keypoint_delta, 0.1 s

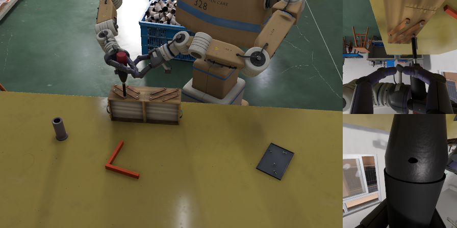R -144 723 934, 42 -1 -91, 91 -1 42, 0, tips 0 24 142, 0 31 157. L -147 800 1049, -86 50 -8, 10 0 -100, 11, tips 0 14 130, 0 -14 130. Base. Camera 1781, 1 70 71, 100 -1 0

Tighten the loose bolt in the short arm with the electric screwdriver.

R500500499501501501501501501t512533466i489438477 L500500500500500504501500495t500500500i500500500 B500500500
